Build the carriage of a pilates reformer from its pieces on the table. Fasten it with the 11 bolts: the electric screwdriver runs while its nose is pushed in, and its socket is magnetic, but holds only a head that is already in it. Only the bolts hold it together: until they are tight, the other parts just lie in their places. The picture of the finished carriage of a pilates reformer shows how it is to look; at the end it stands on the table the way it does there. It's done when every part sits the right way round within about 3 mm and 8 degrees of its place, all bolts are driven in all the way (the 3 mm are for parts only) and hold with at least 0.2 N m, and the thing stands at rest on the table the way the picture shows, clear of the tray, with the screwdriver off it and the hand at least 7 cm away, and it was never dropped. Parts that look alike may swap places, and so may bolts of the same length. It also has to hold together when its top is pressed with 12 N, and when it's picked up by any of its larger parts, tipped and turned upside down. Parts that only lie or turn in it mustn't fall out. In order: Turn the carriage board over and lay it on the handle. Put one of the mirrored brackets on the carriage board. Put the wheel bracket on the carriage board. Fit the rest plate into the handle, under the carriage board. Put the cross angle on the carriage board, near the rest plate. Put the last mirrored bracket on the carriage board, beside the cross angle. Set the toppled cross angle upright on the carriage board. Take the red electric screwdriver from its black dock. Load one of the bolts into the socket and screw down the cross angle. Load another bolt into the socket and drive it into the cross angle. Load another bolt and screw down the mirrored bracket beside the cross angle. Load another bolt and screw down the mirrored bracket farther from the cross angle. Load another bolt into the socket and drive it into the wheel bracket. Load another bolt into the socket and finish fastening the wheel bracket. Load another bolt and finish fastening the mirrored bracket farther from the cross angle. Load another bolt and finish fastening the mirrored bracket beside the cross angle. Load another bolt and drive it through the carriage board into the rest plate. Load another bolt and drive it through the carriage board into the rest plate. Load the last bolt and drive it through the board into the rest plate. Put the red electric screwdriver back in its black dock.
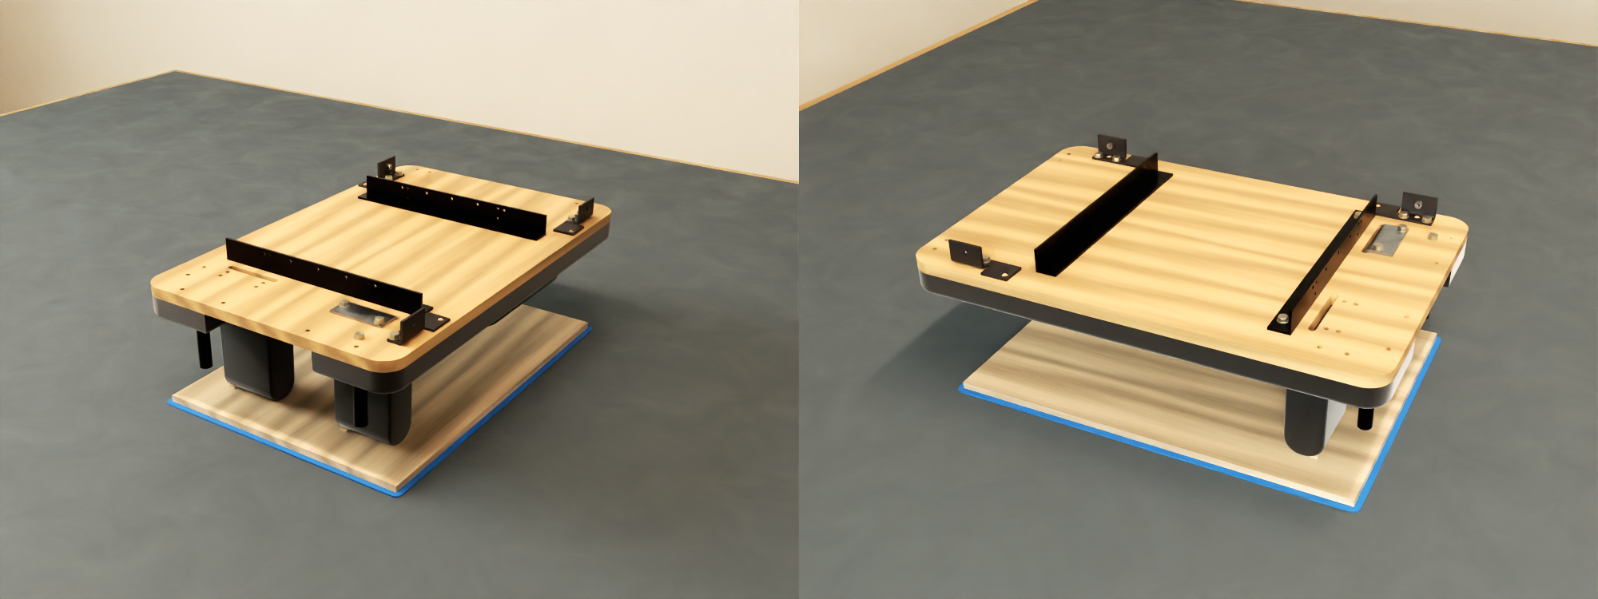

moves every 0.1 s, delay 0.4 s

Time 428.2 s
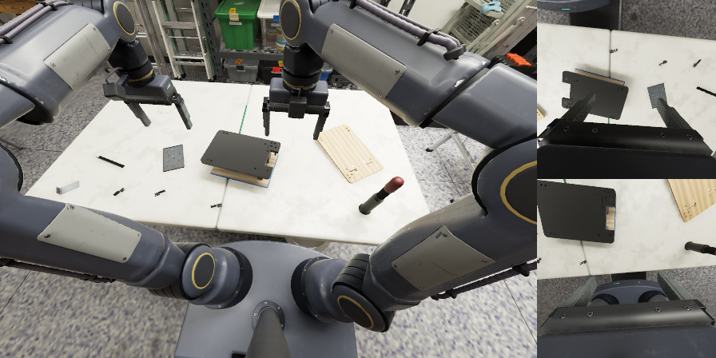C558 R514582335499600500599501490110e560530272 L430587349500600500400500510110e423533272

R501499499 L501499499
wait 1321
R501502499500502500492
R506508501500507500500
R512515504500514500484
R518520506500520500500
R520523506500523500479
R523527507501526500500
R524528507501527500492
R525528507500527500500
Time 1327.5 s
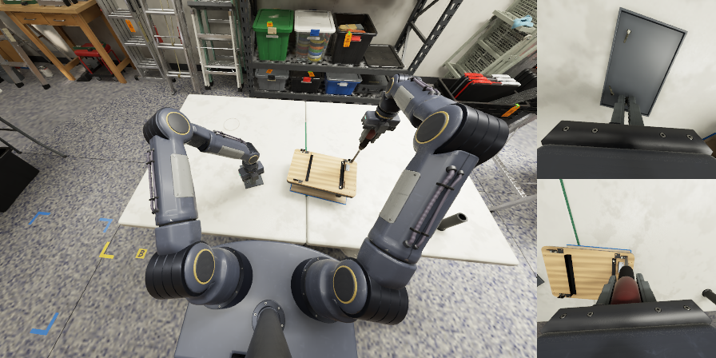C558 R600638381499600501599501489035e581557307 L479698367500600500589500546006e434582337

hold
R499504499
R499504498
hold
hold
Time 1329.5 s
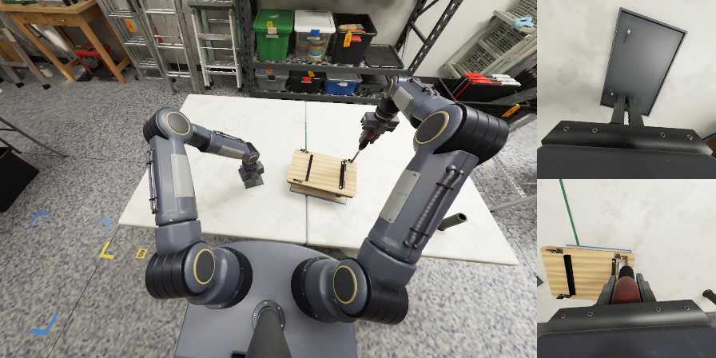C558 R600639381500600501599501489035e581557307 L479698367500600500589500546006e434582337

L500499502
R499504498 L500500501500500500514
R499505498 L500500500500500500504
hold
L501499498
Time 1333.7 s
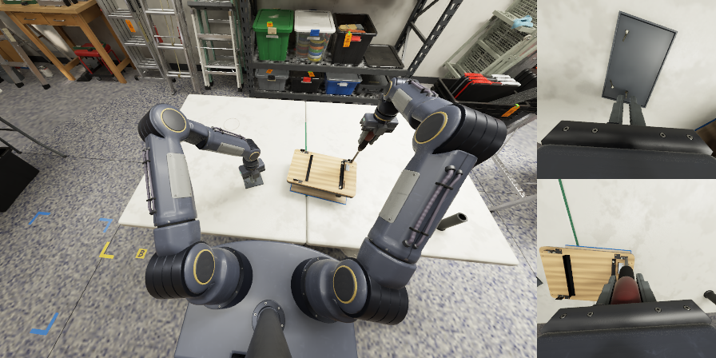C558 R600640381499600501599501489035e581558308 L480692366500600500589500546010e434578335

hold
hold
hold
R500505498
hold
hold
hold
hold
hold
hold
hold
hold
hold
R500505498
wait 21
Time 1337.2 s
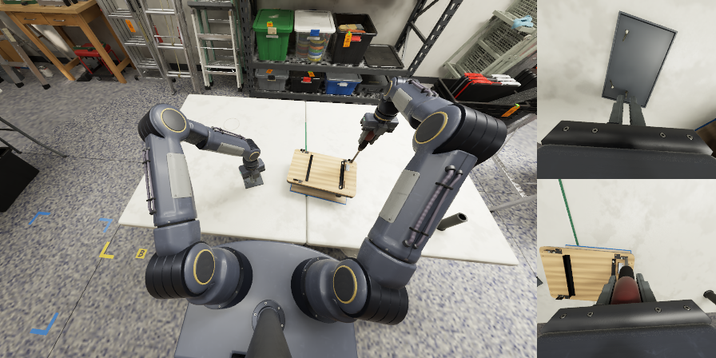C558 R600640381499600501599501489035e581558307 L480692366500600500589500546010e434578335

R500505498
hold
hold
hold
hold
R500505498
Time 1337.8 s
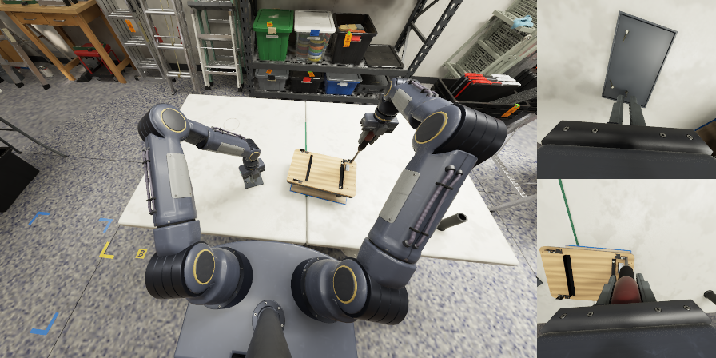C558 R600640381499600501599501489035e581558307 L480692366500600500589500546010e434578335

hold
hold
hold
R500505498
hold
hold
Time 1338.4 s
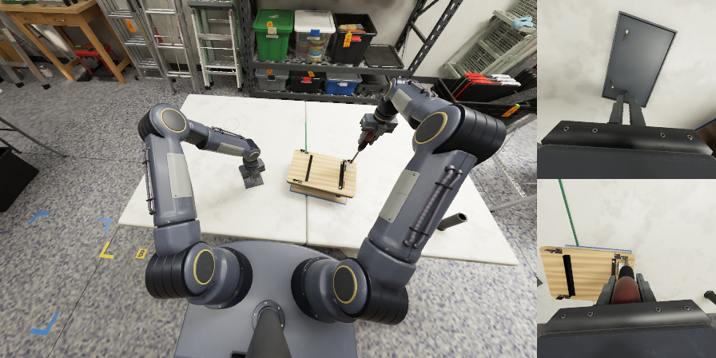C558 R600641381499600501599501489035e581558308 L480692366500600500589500546010e434578335

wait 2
R500505497
hold
L499499499
R500504498
hold
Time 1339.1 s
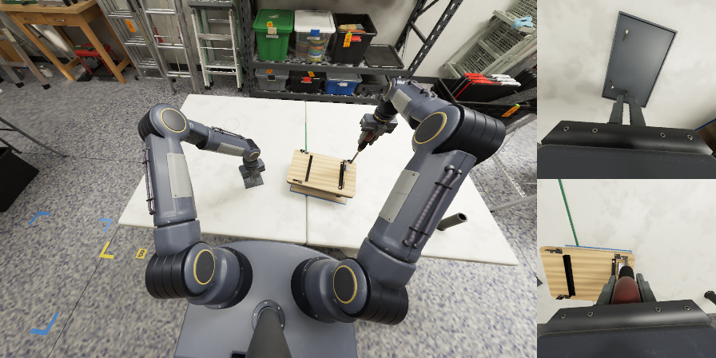C558 R600641381499600501599501489035e581558308 L480692366500600500589500546010e434578335

R500505498
hold
hold
hold
hold
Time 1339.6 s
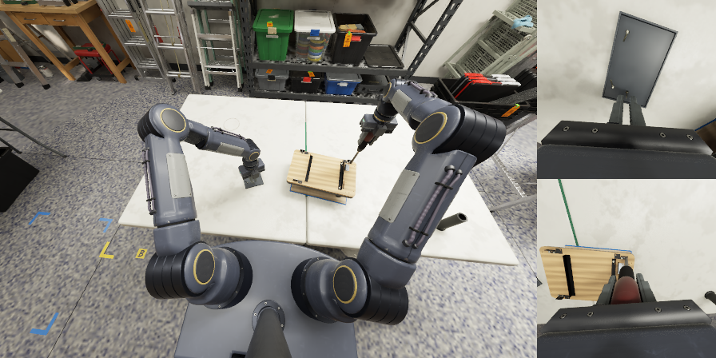C558 R600641381499600501599501489035e581558308 L480692366500600500589500546010e434578335

R500503498
R500501498
hold
R500501497
R500500498
hold
R500501498
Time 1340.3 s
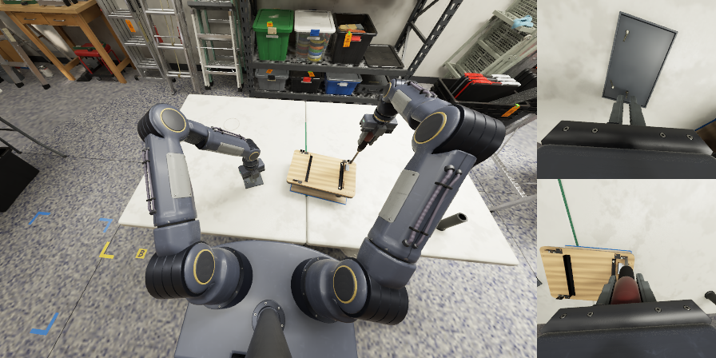C558 R600641381499600501599501489035e581558308 L480692366500600500589500546010e434578335

hold
hold
hold
hold
hold
